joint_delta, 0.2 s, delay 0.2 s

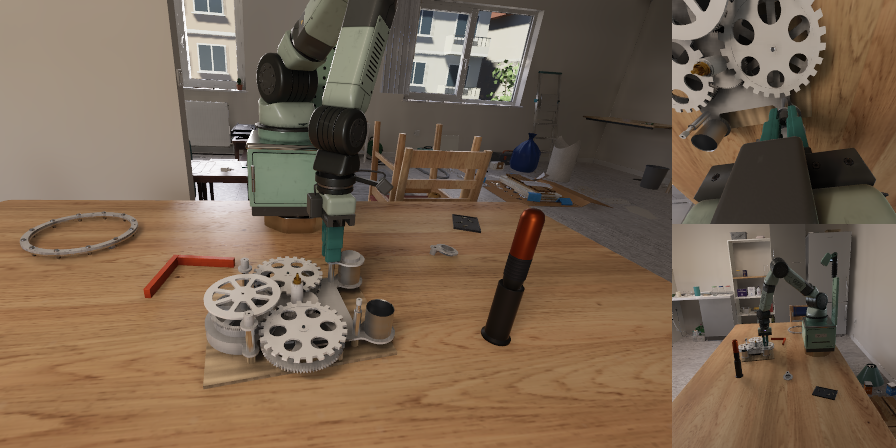R joints -34 46 -27 125 60 23 39, 374 44 854, 0 0 -100, -99 -13 0, 13. Camera 930 -52 1158, -90 16 -40, 15 99 6

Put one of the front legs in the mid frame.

R506503506500505495494513
